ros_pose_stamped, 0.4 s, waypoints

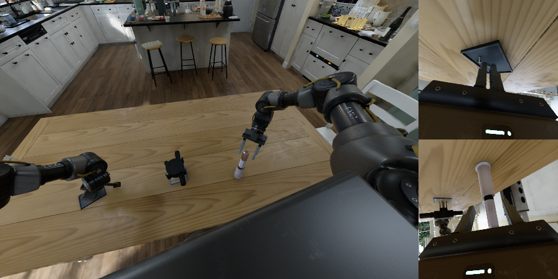R 412 -333 900, -49 59 -64, -77 -64 0, 60. L 536 441 786, 21 56 -80, -94 34 0, 8. Base. Camera 122 -26 1495, 59 -22 -78, -35 -94 0
right_pose: {position: {x: 0.4121, y: -0.3333, z: 0.8995}, orientation: {x: -0.818, y: 0.387, z: 0.384, w: 0.182}}
right_gripper: {position: 0.0603}
left_pose: {position: {x: 0.5356, y: 0.4413, z: 0.7857}, orientation: {x: -0.543, y: 0.777, z: 0.181, w: 0.260}}
left_gripper: {position: 0.0082}
base: {forward: 0.0000, left: 0.0000, turn_left: 0.000}

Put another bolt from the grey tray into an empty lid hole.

right_pose: {position: {x: 0.4120, y: -0.3335, z: 0.8995}, orientation: {x: -0.818, y: 0.387, z: 0.384, w: 0.182}}
left_pose: {position: {x: 0.5320, y: 0.4210, z: 0.8250}, orientation: {x: -0.560, y: 0.793, z: 0.122, w: 0.204}}
left_gripper: {position: 0.0002}
